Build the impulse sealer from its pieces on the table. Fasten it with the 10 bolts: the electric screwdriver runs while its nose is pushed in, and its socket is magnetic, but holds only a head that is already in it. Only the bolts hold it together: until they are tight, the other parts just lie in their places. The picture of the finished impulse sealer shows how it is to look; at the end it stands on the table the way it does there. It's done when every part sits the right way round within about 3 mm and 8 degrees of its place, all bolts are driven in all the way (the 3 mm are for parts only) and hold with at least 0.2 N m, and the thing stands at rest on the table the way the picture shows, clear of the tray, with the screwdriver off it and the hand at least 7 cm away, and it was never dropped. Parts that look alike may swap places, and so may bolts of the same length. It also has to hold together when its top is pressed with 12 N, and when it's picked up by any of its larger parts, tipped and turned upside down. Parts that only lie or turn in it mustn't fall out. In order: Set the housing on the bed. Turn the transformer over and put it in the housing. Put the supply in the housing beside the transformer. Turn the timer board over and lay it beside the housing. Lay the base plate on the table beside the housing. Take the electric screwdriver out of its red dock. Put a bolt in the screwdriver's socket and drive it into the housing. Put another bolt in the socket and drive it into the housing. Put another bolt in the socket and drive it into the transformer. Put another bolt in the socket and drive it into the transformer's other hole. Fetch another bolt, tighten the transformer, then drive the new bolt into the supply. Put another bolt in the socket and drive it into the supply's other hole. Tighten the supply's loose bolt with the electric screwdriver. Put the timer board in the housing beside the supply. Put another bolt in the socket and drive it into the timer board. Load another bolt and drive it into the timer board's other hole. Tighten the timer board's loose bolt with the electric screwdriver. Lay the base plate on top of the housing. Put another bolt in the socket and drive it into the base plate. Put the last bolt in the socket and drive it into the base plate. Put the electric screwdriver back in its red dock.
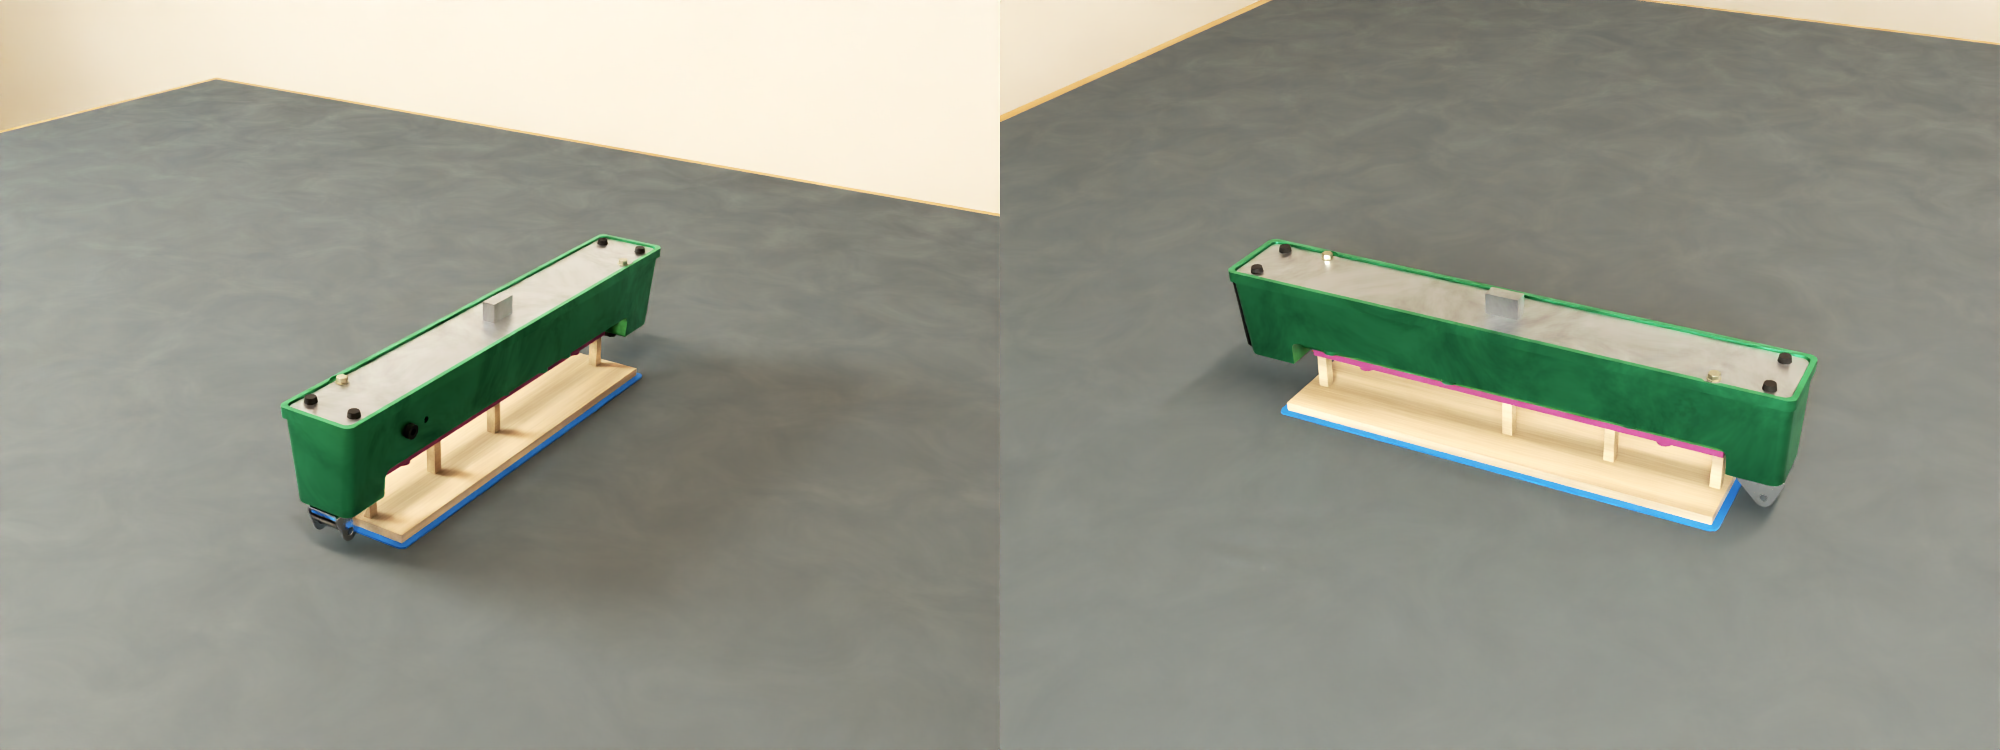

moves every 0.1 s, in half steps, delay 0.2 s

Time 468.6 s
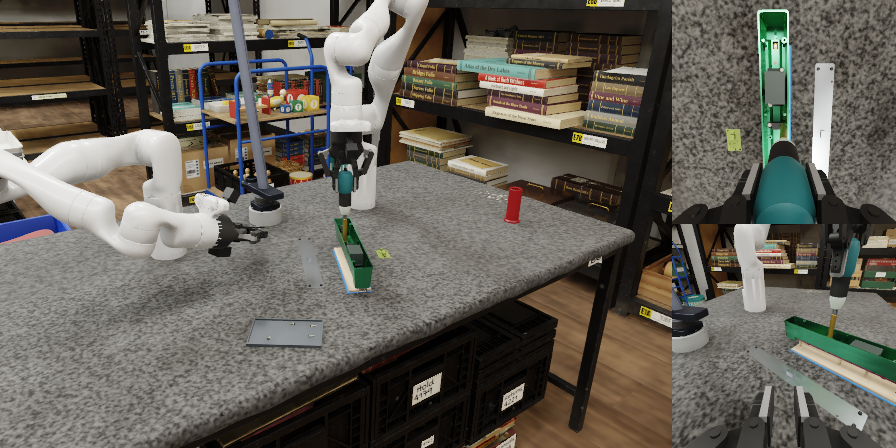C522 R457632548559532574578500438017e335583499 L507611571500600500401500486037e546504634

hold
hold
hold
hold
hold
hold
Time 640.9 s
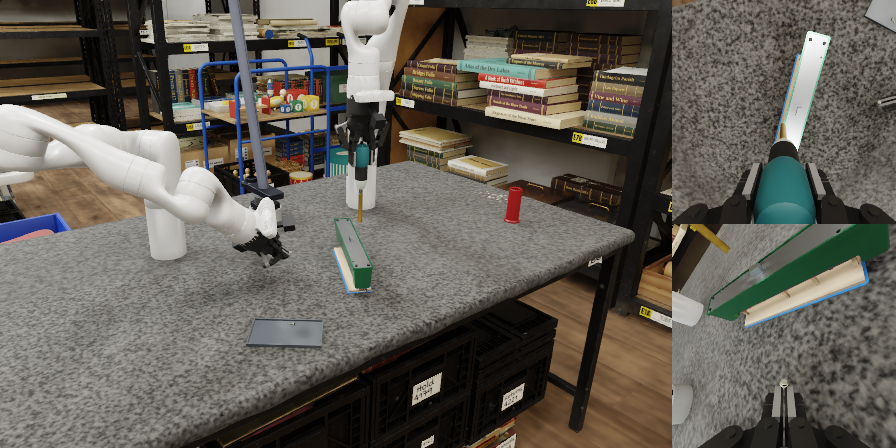C522 R471643546545564562521560423002e361564491 L514595572500600501408500460037e537496646

R482492544484454448500 L395494487500480500500
R488492545486458455500 L393492487499482502500
R503494546488468465500 L392494489499482502500
R513496547494480478500 L408498488500484500500
R517498537 L434508493500488500500
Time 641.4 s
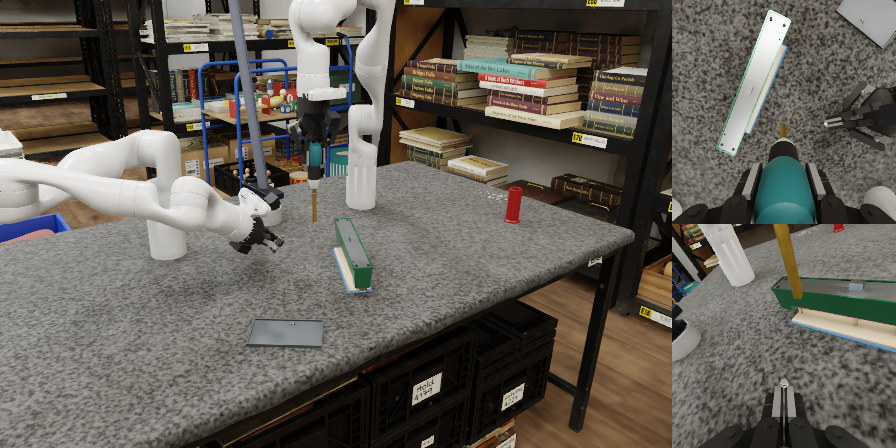C522 R467641558545554571571527435002e353588489 L485593569500600501417500444037e526500636

R515500521 L465512496
R507500509 L484506498
hold
hold
R500500500
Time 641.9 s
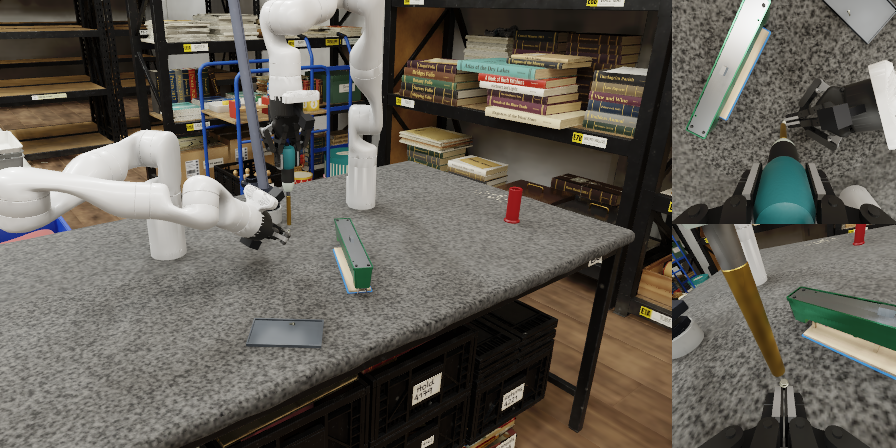C522 R470641565544552573577521439002e359591487 L473595567500600500421500439037e517503631

L502496501500498500500
Le505502498
L500498500
hold
R500500500498500499500
hold
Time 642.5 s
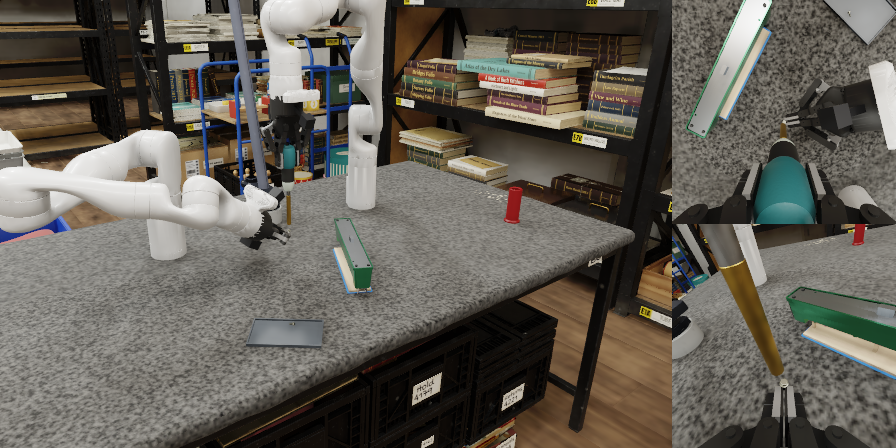C522 R470641565544552573576521439002e359591487 L473595567500600500422500438037e518503630

hold
hold
L498504499
L498510499
L497514501
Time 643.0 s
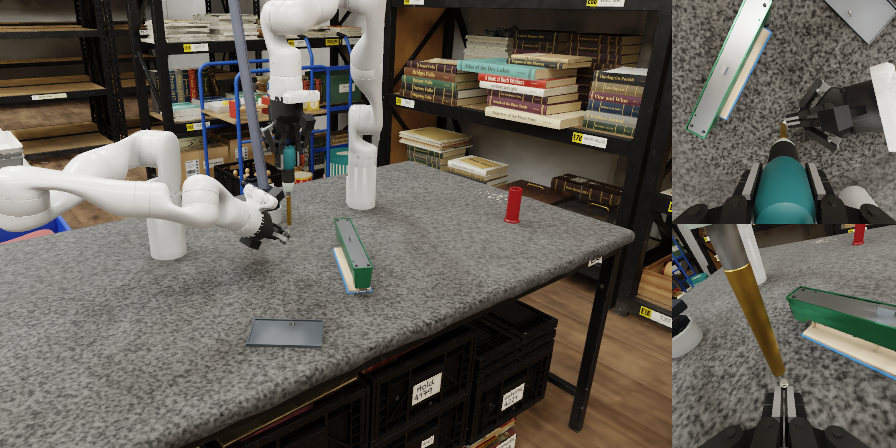C522 R470641565544553573576520439002e359591487 L473595567500600500422500438037e518503630

R500498500 L498514499
L498508499
L500504500
hold
hold
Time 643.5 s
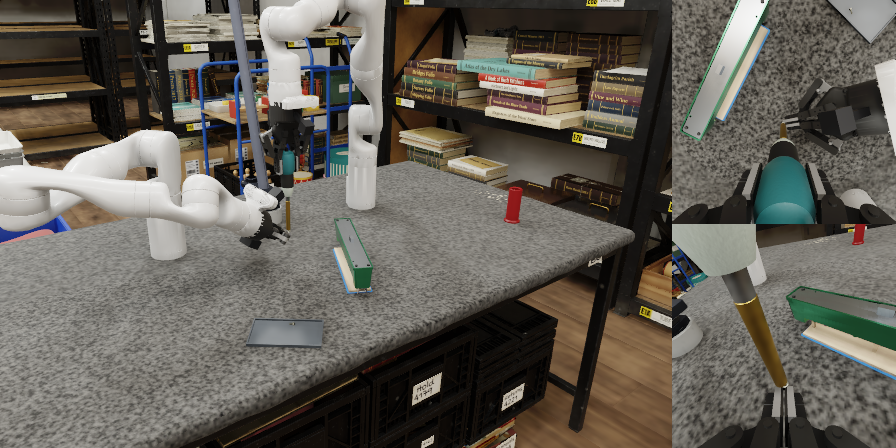C522 R470641565544553573576520439002e359590487 L472598567500600500421500438037e518504630

hold
L502502501
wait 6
L501504498
L503504497
hold
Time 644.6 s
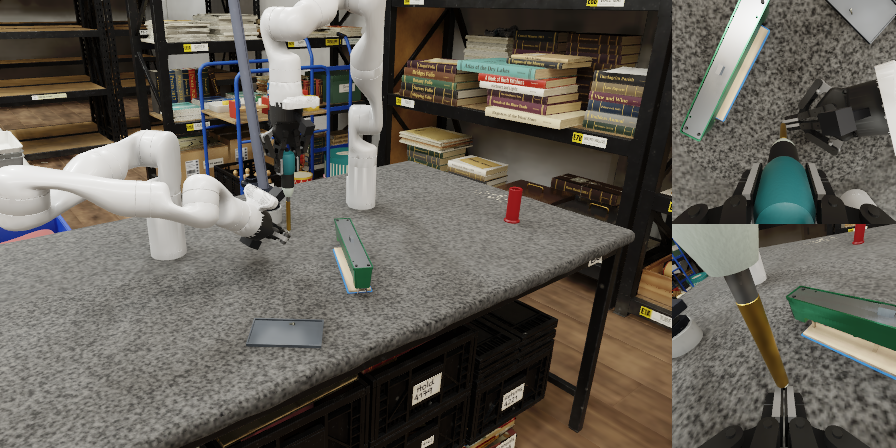C522 R470641565544553573576520439002e359590487 L473598567500600500422500438037e518503630

L505502498
hold
R498498499498500495500
R498498499491500485500
R501498498485500479500e470512509 L502502501
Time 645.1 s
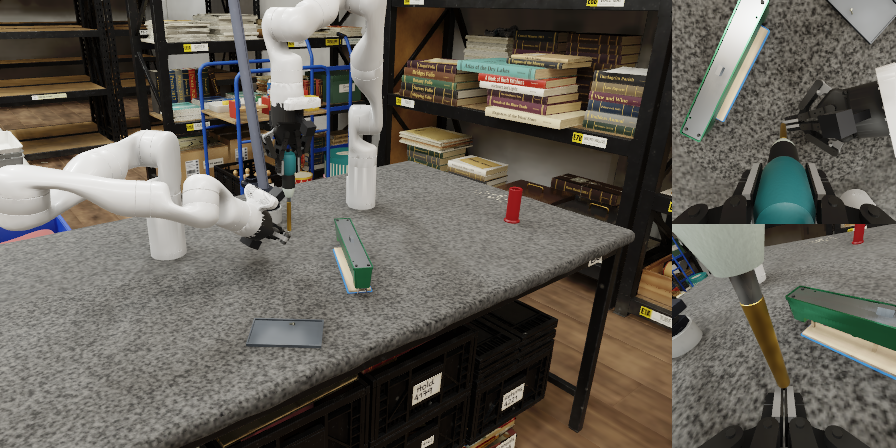C522 R470641565544553572576520439002e359590487 L473599566499600500421499438037e518504629

R501498498483500478500 L499502502
R500498500488500482500 L497502501499516497500e508506490
R498498499493500491500 L496500500499546497500e530516473
L497500501501568498500e549528459
R501498498501500498500 L501500498500574500500e558536452
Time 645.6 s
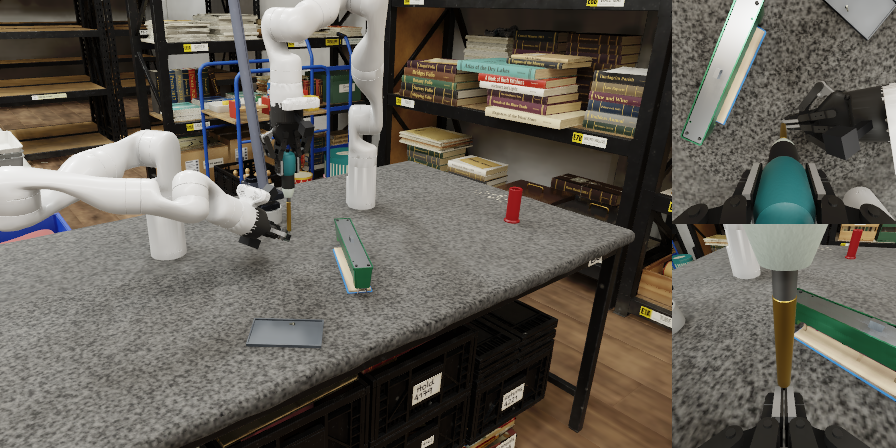C522 R470641564552554566578501438002e354591489 L473599567500600500416500445037e519504629

R500498500 L501500498502574501500e558544448
L501502498502574501500e554552442
L500502500502574501500e550558440
L503502499502576501500e546566439
hold
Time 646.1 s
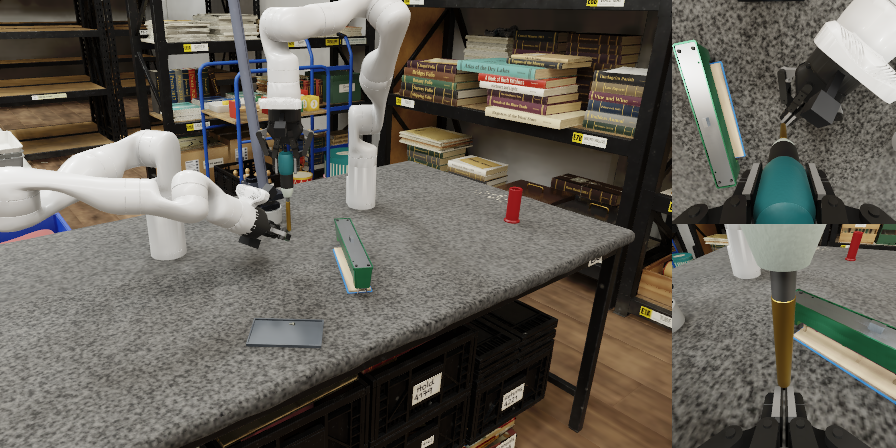C522 R470641564552554566578500438002e353592489 L472599567500600500401500511037e532513617

L503500497500482500500e492488510
L501498498500436500500e464448546
L500500500499422497500e448438559
L502500501499422497500e444444557
L502498501499446497500
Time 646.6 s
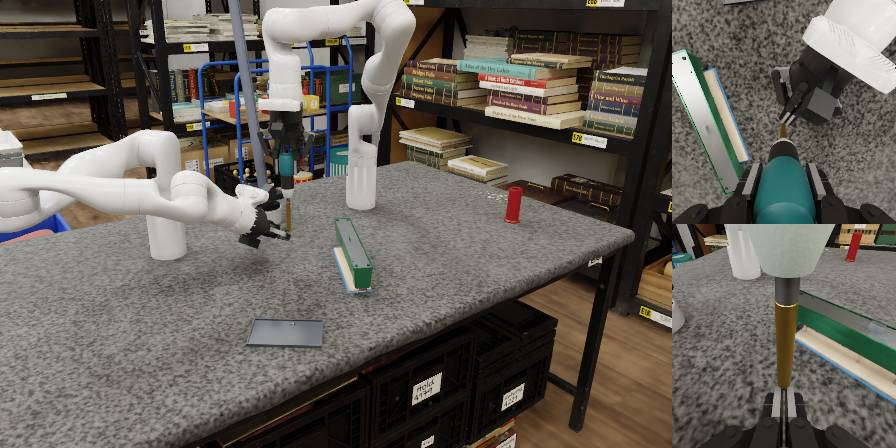C522 R470641565553554566578500438002e353592489 L472599567499600501400499507037e536517614

L502498501498476499500
L500498500
hold
hold
hold
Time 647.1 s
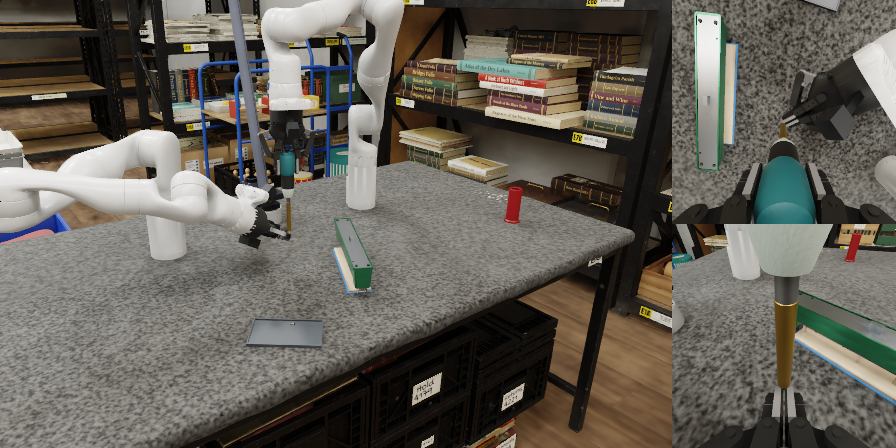C522 R470641564553554566578500437002e353592489 L473599567499600500403499475037e529509622

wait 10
R500500500500500500504
hold
hold
hold
R497498497500500500507
R494494493 L500498500
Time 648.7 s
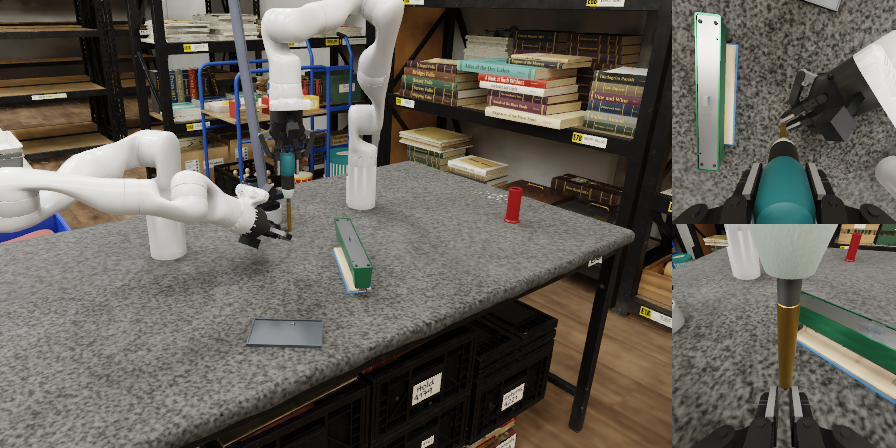C522 R470641564553554566578500438010e353592489 L473599567500600500403500475037e529509621

R489486480499502502500 L500496500
R481476466498504506500 L500492500
R484478448496512516500 L507488492500502500500
R496492436492522531500 L523486481
R508508428489532543497 L544490466500502500500
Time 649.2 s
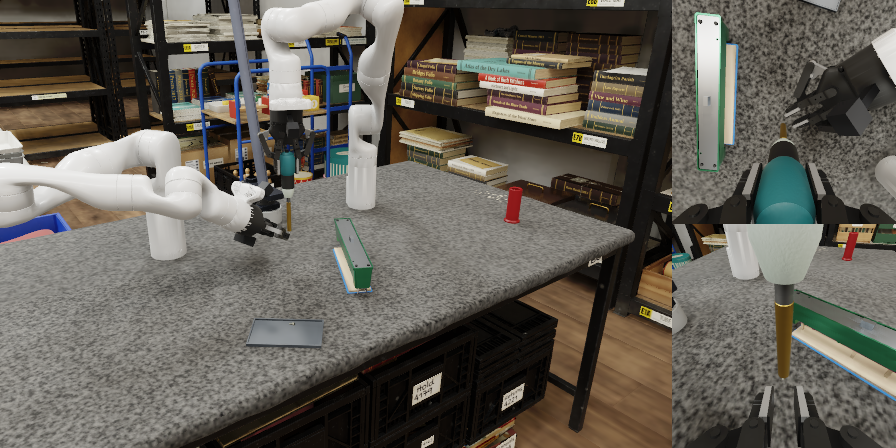C522 R468638560553555564577501436017e349589491 L473599567500600500403500475037e528509622

R513516425489536549500 L560496453500504500500
R513518421486538550496 L569500446500506500500
R515518420485540552506e605360530 L572504445500506500500
R516518418484540554500 L573504443500504500500
R519518417484540556500 L573502443500506500500
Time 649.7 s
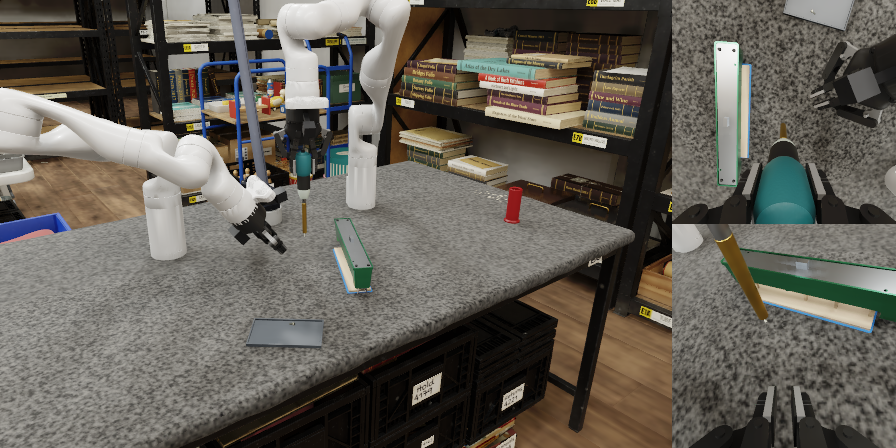C522 R469639541543579545552519417014e361553495 L484597557500600500402500479037e533512619

R518518414483542558500 L576500440500506500500
R518516414483542558500e651454531 L577500438500506500500
R515514415482542555497 L572506445498504499500
R515514422483540553500 L548512461498502499500
R512516427485536552500 L522518479498502499500
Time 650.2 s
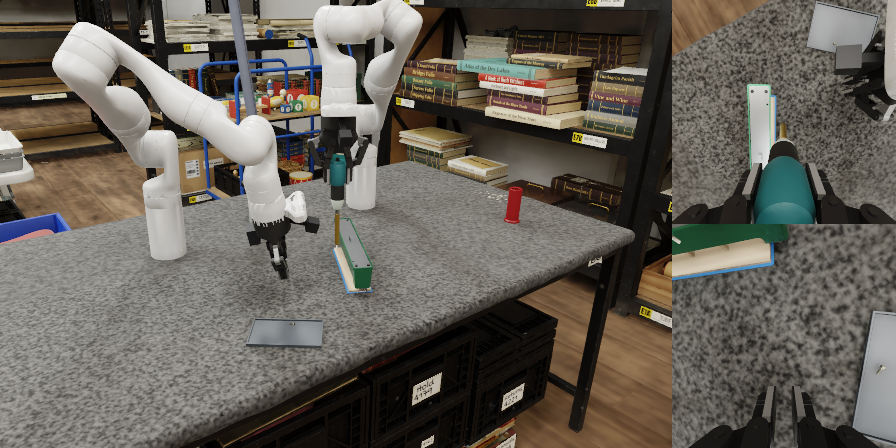C522 R473644519510597522505522403013e396531503 L504598542499600501401499484037e540519611

R511524435487532549500e630554505 L506514491
R508534443487528542500
R505540465491518527500 L500496500
R502542486
R499530497498500504500
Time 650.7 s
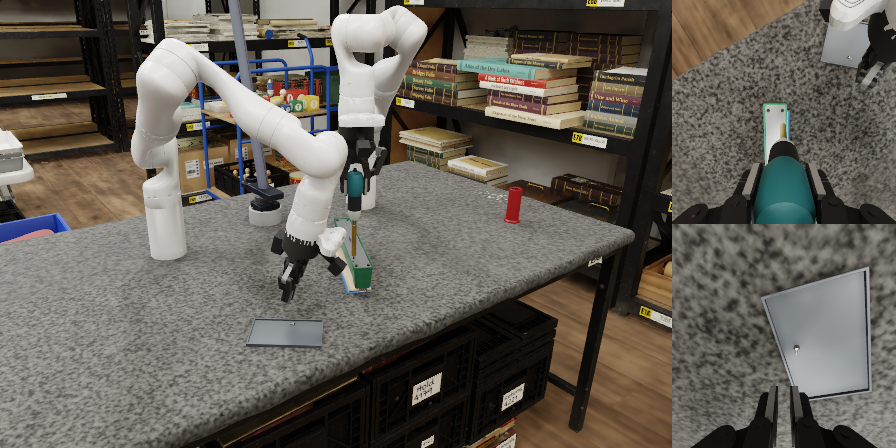C522 R477648500473595513467504406010e429539506 L511601536500600500401500486037e542523608

hold
L500498500
hold
hold
hold
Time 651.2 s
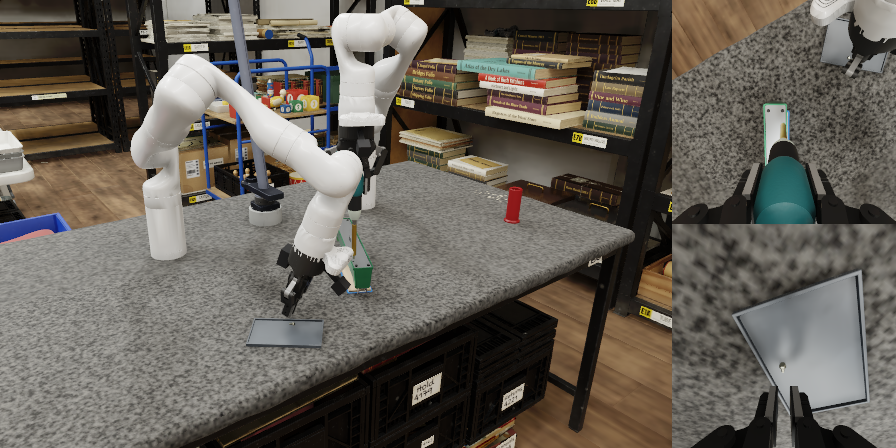C522 R478653499468594512464500407010e434544506 L512601536500600500401500486037e542523609

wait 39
R500502500
R500506500 L500502500
R499512502500502500500 L500504500
R499518502 L500506500
R499520502 L499506502
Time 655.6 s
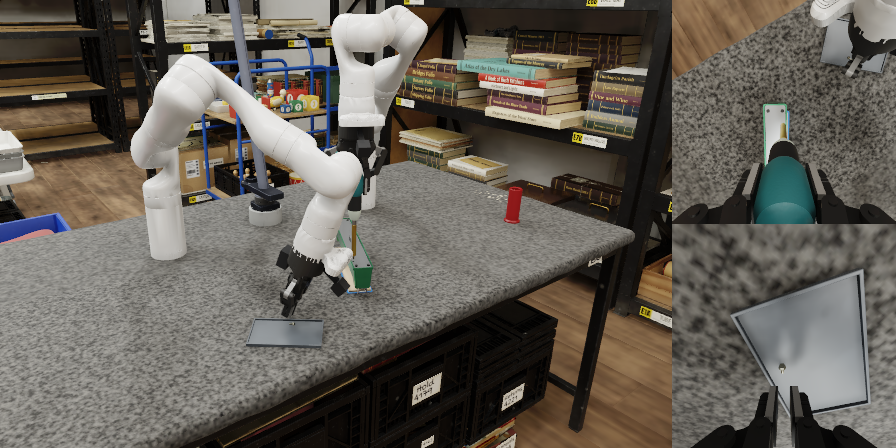C522 R477654499468594513464500407010e434544505 L511601536500600500401500486037e542523609

R499520502 L499506502
R500516500 L500504500
R500512500
L500500500
R499506502 L500500500
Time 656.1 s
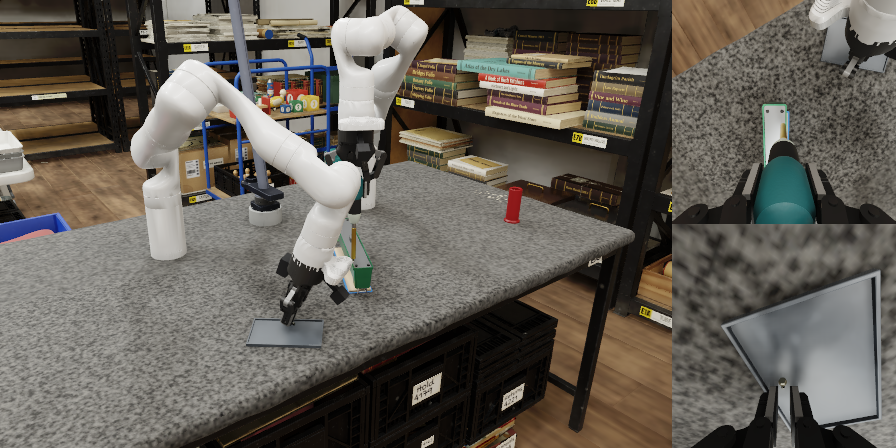C522 R477659499468594513463500407010e435546505 L511603536500600500401500486037e542523609

hold
hold
R499506502500500500495
R499506502500500500495
R499506502500500500495
hold
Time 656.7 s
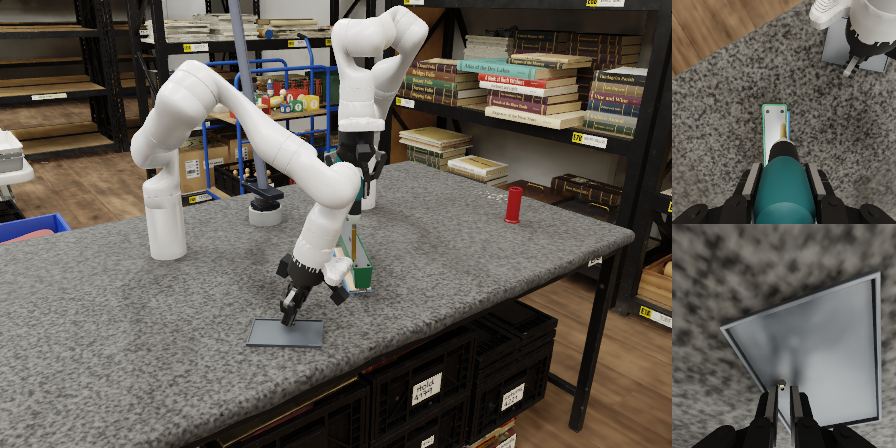C522 R477659499468594512463500407009e435547505 L511603536500600500401500486037e542523609

hold
hold
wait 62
L500502500
L500504500
L502504501
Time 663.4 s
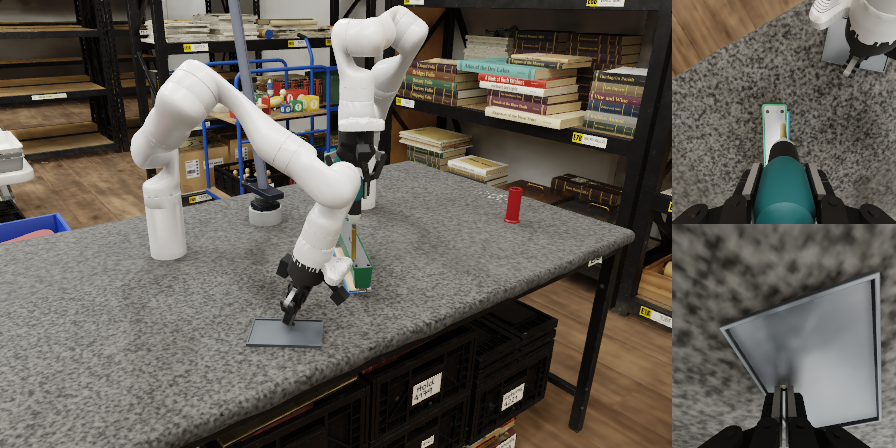C522 R477659499469594512463500407002e435546505 L511603536500600500401500486037e542523609

hold
L501502503
hold
L497502503
L496502500
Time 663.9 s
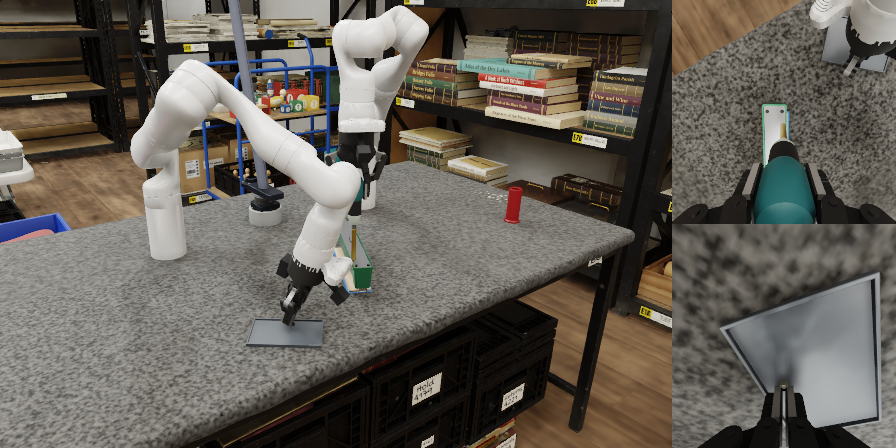C522 R477659499469594512463500407002e435547505 L512604536499600500401499486037e543523609

L496502498
L497502497
L500502496
L502502496
L503502497
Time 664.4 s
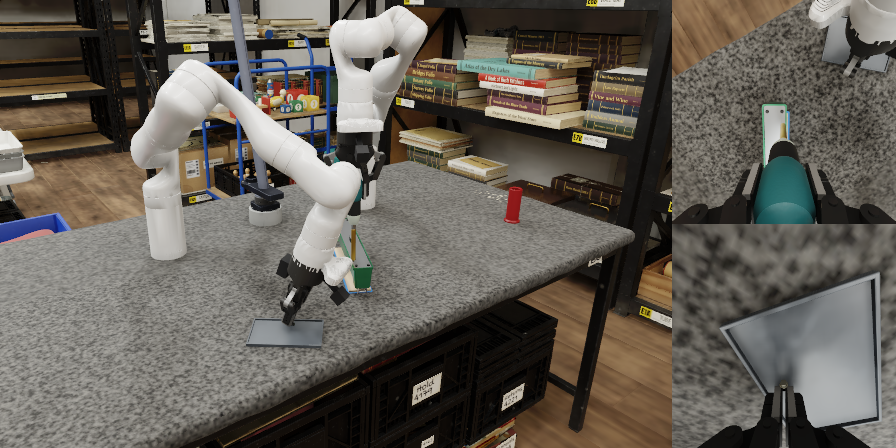C522 R477659499469594512463500407002e435547505 L511604536500600500401500486037e542523608

L504502500
hold
L502502501
hold
L500502500
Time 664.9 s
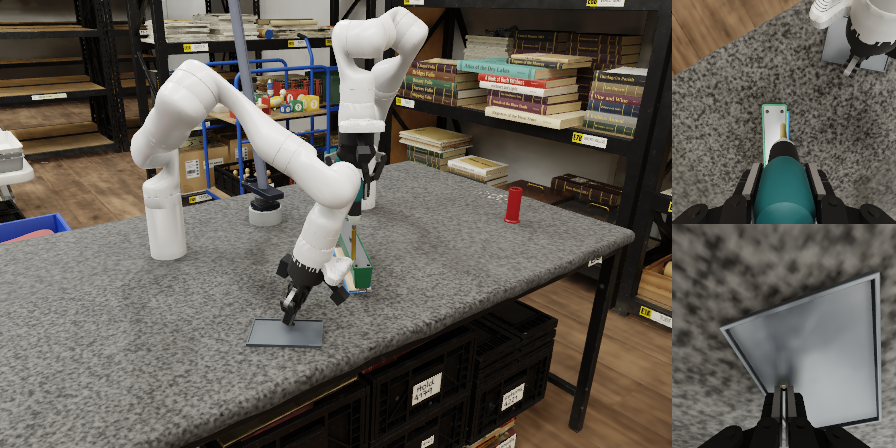C522 R477659499469594512463500407002e435547505 L511604536499600501401499486037e542524608

L500502500
hold
hold
hold
hold
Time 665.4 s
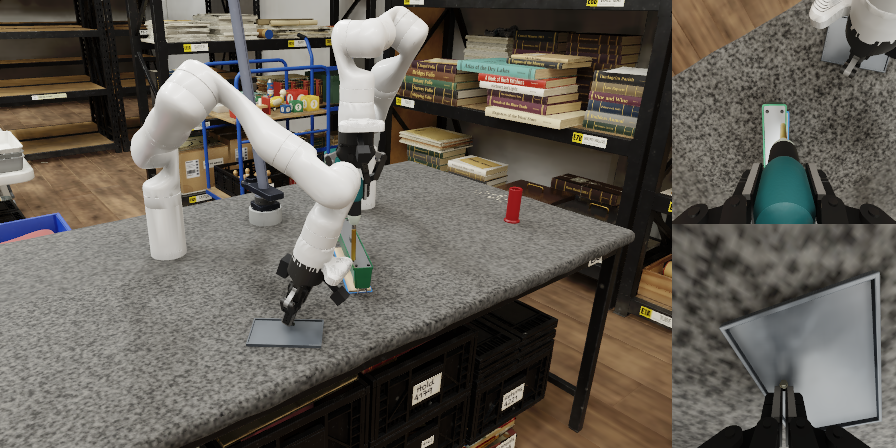C522 R477659499469594512463500407002e435547505 L511604536499600500401499486037e542523608

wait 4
R499504502
R499496502 L500504500
R499484502 L500506500
R498466510502496494500 L500510500
R495456522506490485500 L500514500
R491466544512480470500e414454489
R489478565517472457500
R486482576520466450500 L500510500
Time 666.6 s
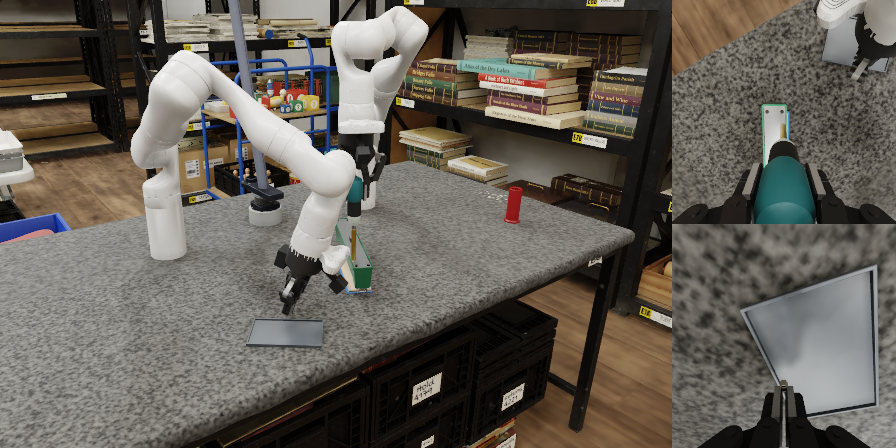C522 R477653501472595513466503406002e430541505 L511605536500600500401500486037e542523608

R484482582524464447500
R483482584524462447500e353516468 L500510500
R483482584524462445500
R484482586524464445500
R483482584524464445500 L500510500
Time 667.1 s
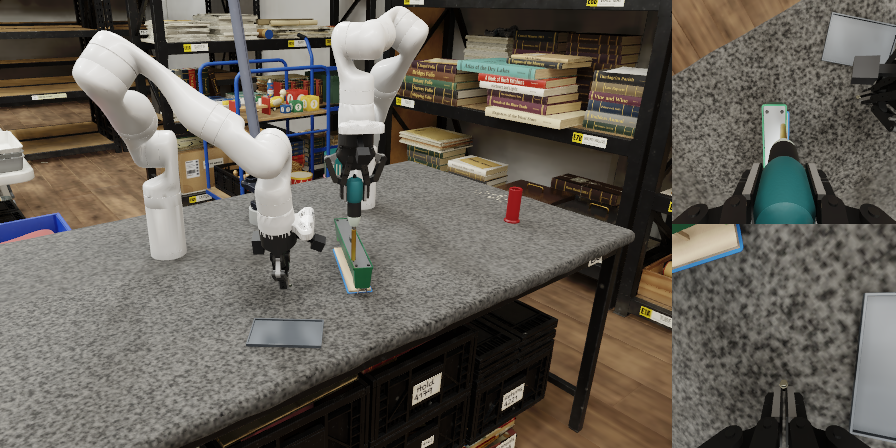C522 R473648521508596527503527404002e397535500 L511605536500600500401500486037e542523608

R484482586524462445500
R484482586524464445500e386648467
R484480588524464445500 L500510500
R484480586524464447500
R494486579520470456500
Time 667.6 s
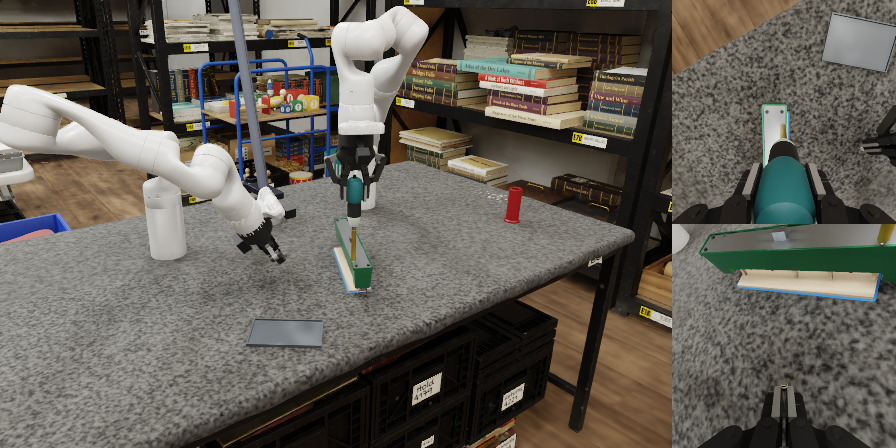C522 R468644543537576553550532420002e365560491 L511605536500600500401500486037e542523608

R509492568515478469500 L500512500
R518494552509488484500
R518498535
R512500518
R506500507500500500500
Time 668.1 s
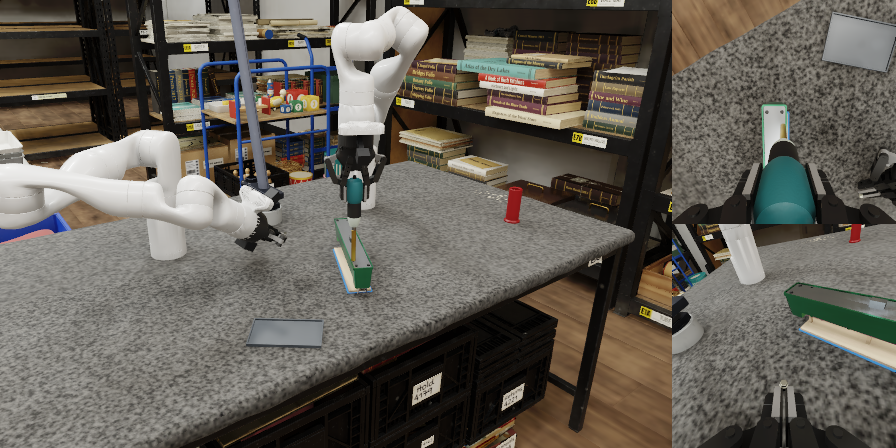C522 R468640562544553572576521439002e357590488 L511605536500600500401500486037e542523608

hold
L500512500
hold
hold
hold
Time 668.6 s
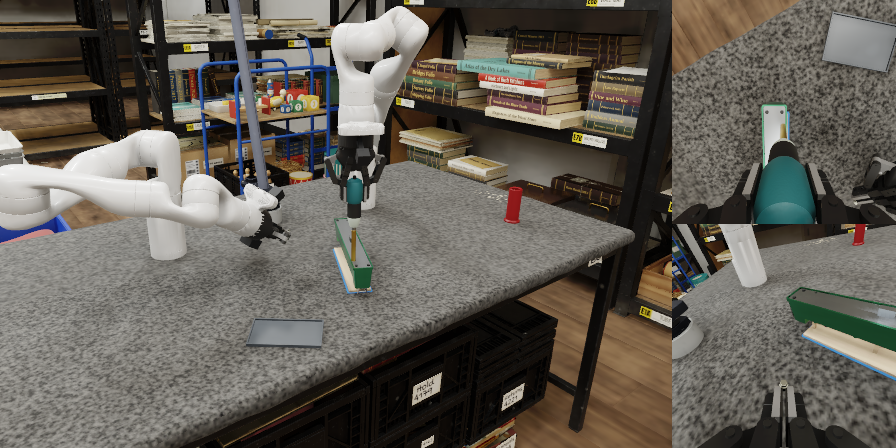C522 R470640565544553573576521439002e359590487 L511605536500600500401500485037e542523608

hold
hold
hold
hold
hold
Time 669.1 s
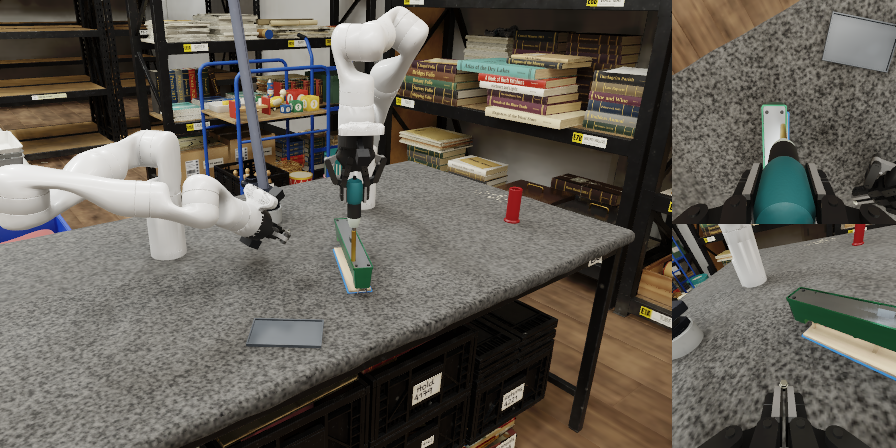C522 R470640565544553573576521439002e359590487 L511605536500600500401500485037e542524608

hold
hold
hold
hold
hold
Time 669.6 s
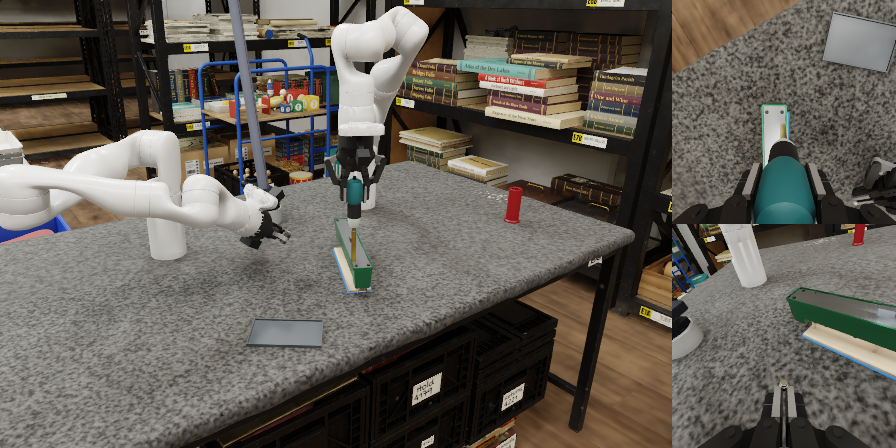C522 R470640565544553573576521439002e359590487 L511606536500600500401500485037e542523608

hold
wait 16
L500498500
L501466498e497498501
L495440502500498500500
L481434514498492499500
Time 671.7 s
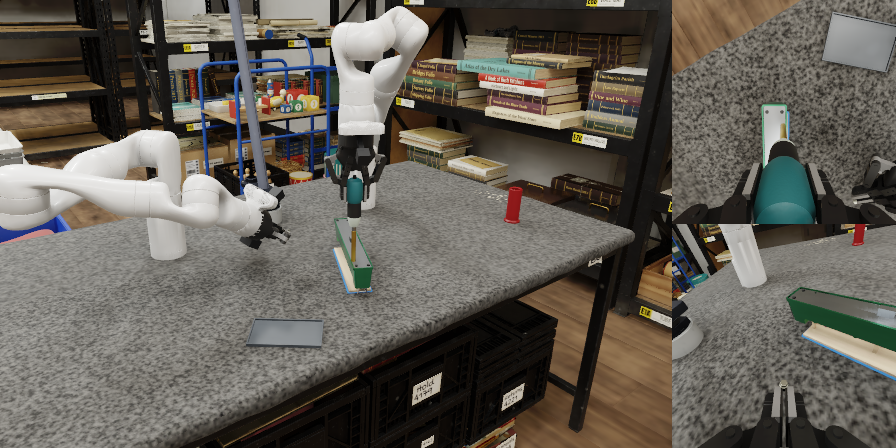C522 R470640565544553573576521439002e359590487 L511605536499600501401500486037e542523608

L459458531500486500500
L440486547501480498500
L430490556500474500500
L424490560500472500500
L426494559500470500500e475470529
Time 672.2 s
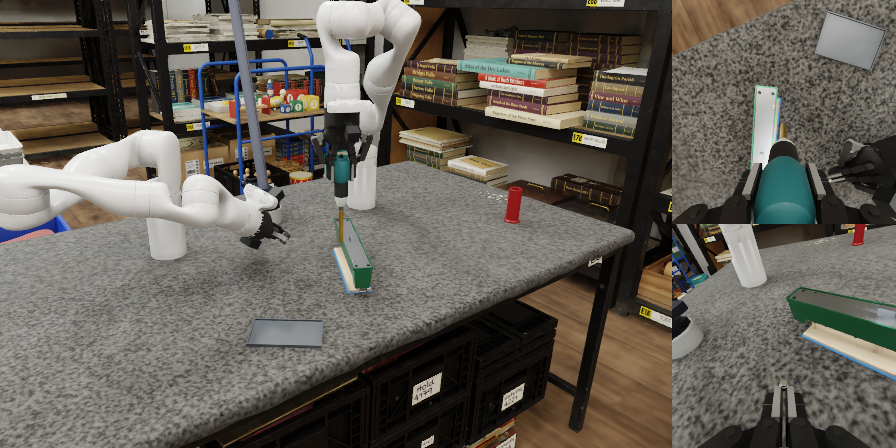C522 R470640565544553573576521439002e359590487 L502595544500600500404500473037e538518612

L426496560500472500500
L424492560500472500500
L426494559500472500500
L432498555502474501500
L449504540499482502500
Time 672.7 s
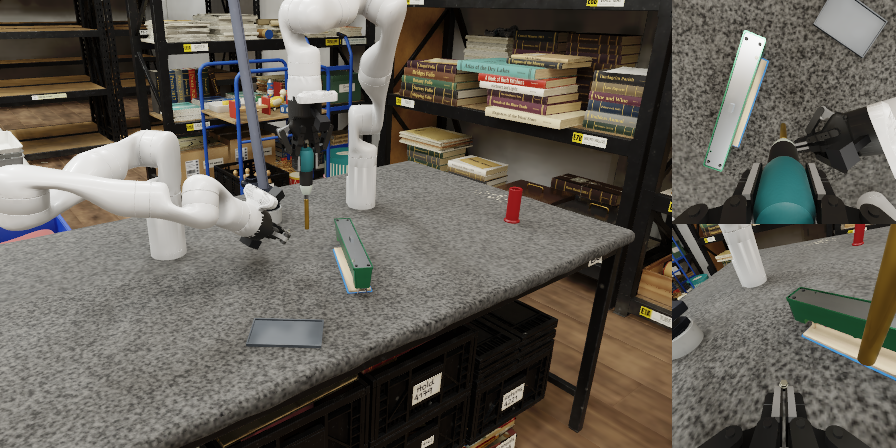C522 R470640565544553573576521439002e359590487 L482594559500600500414500448037e530509621

L471510525502488501500
L489506511
hold
hold
hold
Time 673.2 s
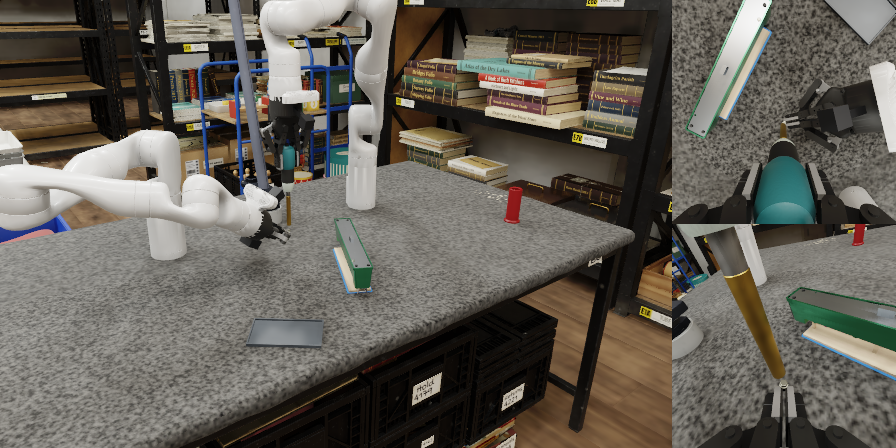C522 R470640565544553573576521439002e359590487 L473595567500600500422500438037e525506625

hold
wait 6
L500500500
L498504499
L498508499
L497512501
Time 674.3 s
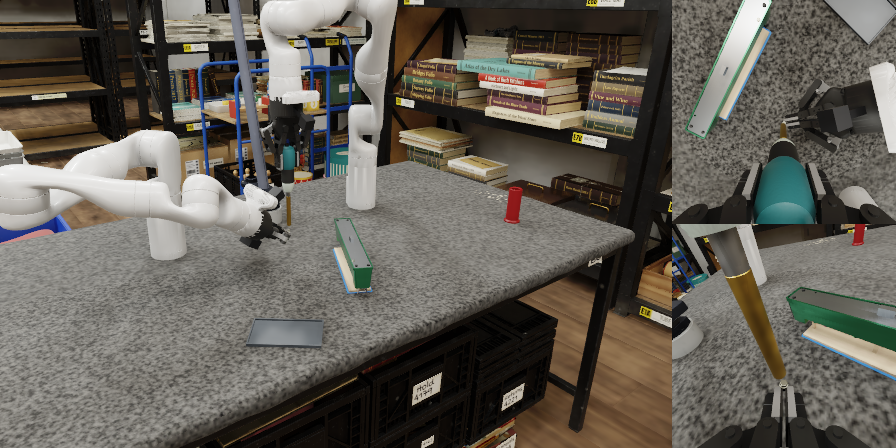C522 R470640565544553573576521439002e359590487 L473595567500600500421500438037e525506625

L497514501
L497510501
L500506500
L500502500
hold
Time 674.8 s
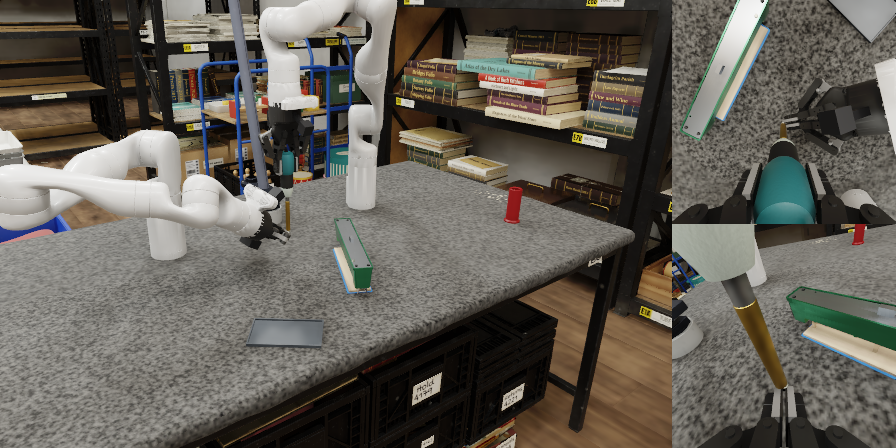C522 R470641565544553573576521439002e359590487 L472598567500600500421500438037e524507624

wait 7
L500502500
L501502498
L503502497
hold
L503502497
